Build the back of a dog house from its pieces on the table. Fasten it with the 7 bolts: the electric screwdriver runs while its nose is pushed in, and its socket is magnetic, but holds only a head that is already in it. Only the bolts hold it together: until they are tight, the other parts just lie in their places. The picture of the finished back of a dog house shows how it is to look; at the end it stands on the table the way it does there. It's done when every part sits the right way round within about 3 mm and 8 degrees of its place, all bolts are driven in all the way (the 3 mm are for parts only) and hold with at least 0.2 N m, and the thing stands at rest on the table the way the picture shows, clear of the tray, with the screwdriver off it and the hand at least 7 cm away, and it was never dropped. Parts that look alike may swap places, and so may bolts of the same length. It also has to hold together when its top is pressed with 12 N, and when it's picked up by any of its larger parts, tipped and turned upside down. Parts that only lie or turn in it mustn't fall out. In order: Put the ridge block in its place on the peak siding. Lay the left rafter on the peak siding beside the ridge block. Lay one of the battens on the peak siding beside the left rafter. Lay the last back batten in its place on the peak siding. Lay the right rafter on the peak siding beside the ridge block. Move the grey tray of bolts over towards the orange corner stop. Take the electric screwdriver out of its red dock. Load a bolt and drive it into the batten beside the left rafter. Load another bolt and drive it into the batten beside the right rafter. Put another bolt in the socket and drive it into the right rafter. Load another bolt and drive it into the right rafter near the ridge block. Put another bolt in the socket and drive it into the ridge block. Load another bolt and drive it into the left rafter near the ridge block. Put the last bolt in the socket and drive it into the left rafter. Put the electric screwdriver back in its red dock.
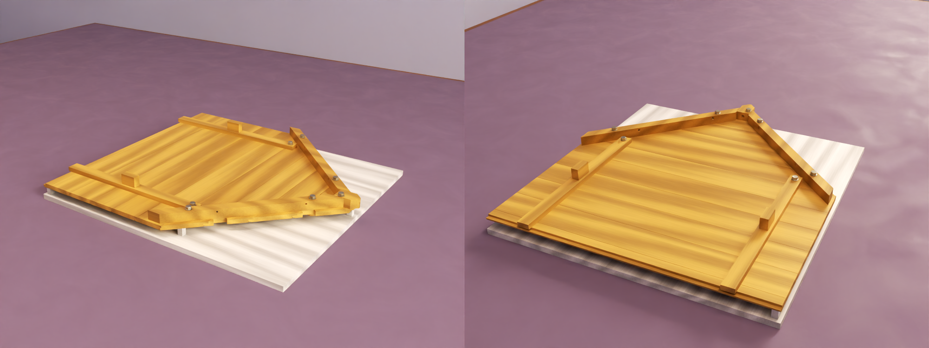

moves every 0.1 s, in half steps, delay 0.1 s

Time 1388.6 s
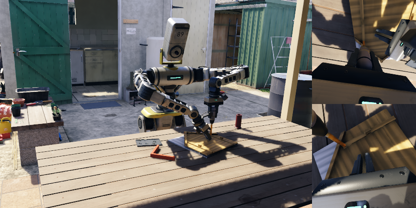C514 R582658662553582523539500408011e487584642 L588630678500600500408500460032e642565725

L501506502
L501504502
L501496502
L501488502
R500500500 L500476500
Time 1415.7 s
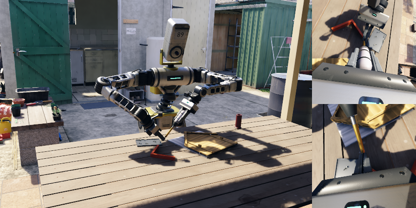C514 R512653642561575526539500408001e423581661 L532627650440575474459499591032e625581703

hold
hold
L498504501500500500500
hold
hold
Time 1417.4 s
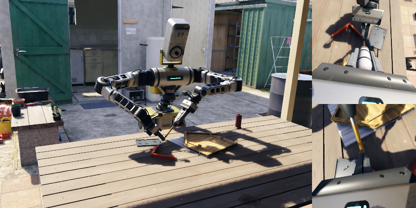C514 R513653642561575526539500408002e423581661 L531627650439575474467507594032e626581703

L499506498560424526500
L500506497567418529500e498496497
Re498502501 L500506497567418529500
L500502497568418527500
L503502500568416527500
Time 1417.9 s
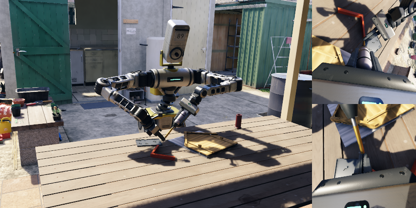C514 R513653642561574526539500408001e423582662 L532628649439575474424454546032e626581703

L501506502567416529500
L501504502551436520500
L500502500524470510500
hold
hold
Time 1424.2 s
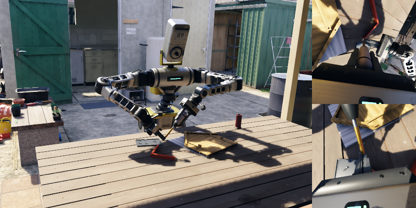C514 R513652642562574526539500408001e423581661 L532628649439575473431434470032e626580704

hold
R500500500500500500514
R500500500500500500510
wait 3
R498498501 L501496502
R497496500 L502492503
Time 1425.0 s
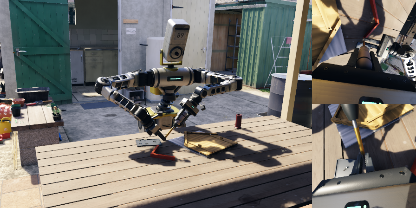C514 R513652642562574526539500408011e423581661 L532628649440575474431434470032e626580703

R495492496 L507490503
R491488494 L510486503
R494486495500498500500 L515480504502500499500
R504486495498496501500 L518474504502500496500
R524492493500492503500 L518464502506500488500
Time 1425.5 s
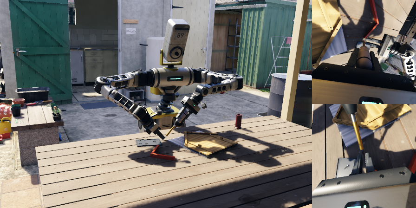C514 R511650641562574527540500408011e422580662 L535625650440576474431435470032e627578705

R547500491498488504500 L522454499511500477500
R570504492498484504500 L528450495515500465500
R586504493498482504500 L536452492518500456500
R596506493498482504500 L539472489521500451500
R597506492496482505500 L541502488521500451500
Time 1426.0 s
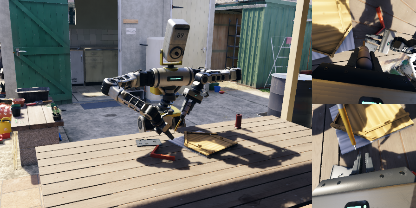C514 R526649639555577533551500414011e437580651 L542614650462591484416459464032e621564701

R597504492496482505500e604500460 L536526489518500456500
R596504493497484502500 L529538492513500464500
R596502491495484503500 L518536494508500477500
R593502490495482503500 L508530494505500489500
R585506489495482503500 L503520498
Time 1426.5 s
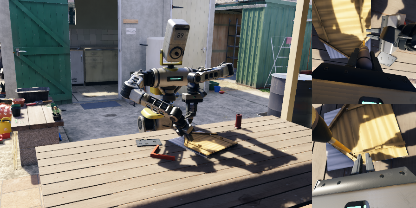C514 R556651636545580540567500425011e472583641 L550620647499600499408499460032e606559694

R571516489497484502500 L500510500
R550522494497490502500
R529526496498494501500 L498500501
R513524498 L497500500
R504520499
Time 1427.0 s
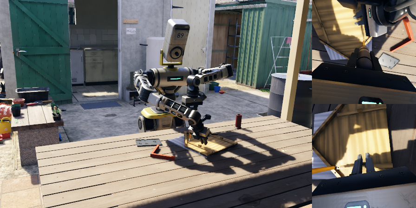C514 R571655635538582543574501433011e489588643 L551623647499600500408499460032e606560693

R500514497
R500508497
hold
hold
R500504500498500501500
hold
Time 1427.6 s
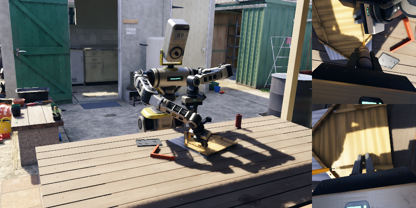C514 R571658634538582543575500433011e490590643 L550623647499600500408499460032e606560693

hold
hold
hold
hold
hold
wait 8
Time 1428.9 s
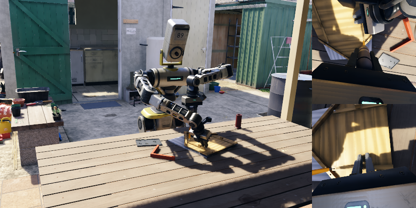C514 R571658634538582543575500433011e490590643 L550623647499600500408499460032e606560693

hold
hold
hold
hold
hold
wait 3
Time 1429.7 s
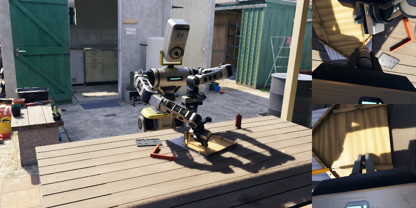C514 R571658634538582543575500433011e490590643 L550623647499600500408499460032e606560693

hold
hold
hold
hold
hold
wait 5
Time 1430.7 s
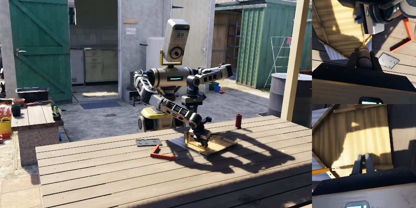C514 R571658634538582543575500433011e490590643 L550623647499600500408499460032e606560693

hold
hold
hold
hold
hold
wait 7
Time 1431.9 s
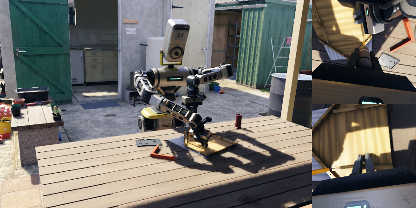C514 R571658634538582543575500433011e490590643 L550623647499600500408499460032e606560693

hold
hold
hold
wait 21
L500500500
L500504500
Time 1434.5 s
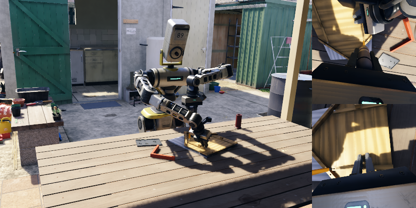C514 R571658634538582543575500433011e490590643 L550623647499600500408499460032e606560693

L500506500
L500506500
L499504498
L499502498
L500502497
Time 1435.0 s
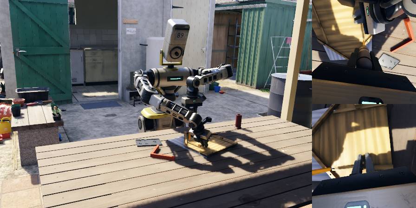C514 R571658634538582543575500433011e490590643 L550624647499600500408499460032e605561693

L502504499
L500504500
L500504500
hold
L500500500
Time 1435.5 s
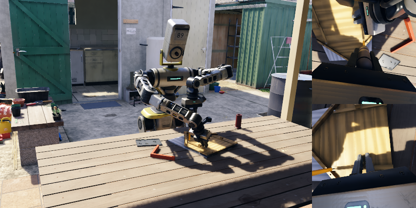C514 R571658634538582543575500433011e490590643 L550626647499600500408499460032e605562693

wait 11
L500500500
L500504500
L500508500
L500508500
L500508500
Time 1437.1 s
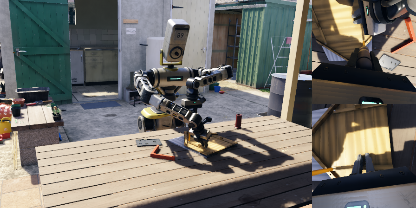C514 R571658634538582543575500433011e490590643 L550627647499600500408499460032e605562693

L500512500
L502512499
L502510499
L500510500
hold
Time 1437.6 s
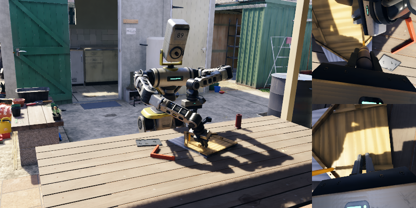C514 R571658634538582543575500433011e490590643 L550628647499600500408499460032e605563692

L498510501
L501510502
L501510502
hold
L501510502502500499500
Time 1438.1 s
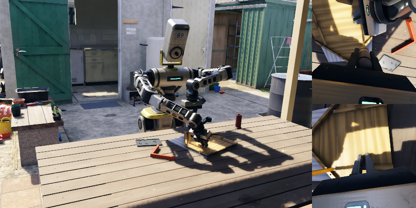C514 R571658634538582543575500433011e490590643 L550628647499600499408499460032e606563693

L500510500
hold
hold
L500510500
hold
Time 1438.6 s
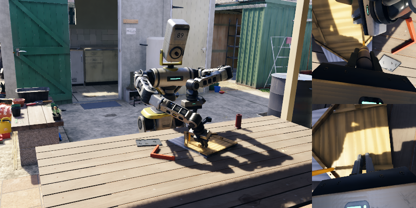C514 R571658634538582543575500433011e490590643 L550628647500600499408500460032e605563692

hold
hold
hold
hold
L502510499
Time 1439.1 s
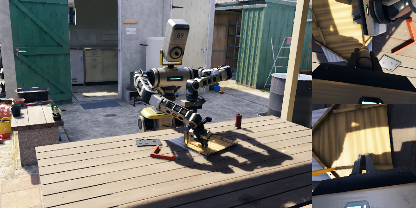C514 R571658634538582543575500433011e490590643 L550628647500600500408500460032e605563692

hold
hold
hold
hold
L500510500
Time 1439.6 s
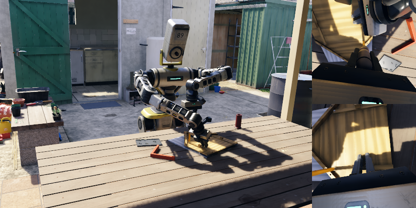C514 R571658634538582543575500433011e490590643 L550629647500600500408500460032e605563692

hold
hold
hold
L501510502
L500512500
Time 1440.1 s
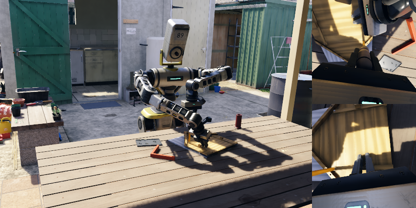C514 R571658634538582543575500433011e490590643 L550629647500600500408500460032e605563692

hold
hold
hold
hold
hold
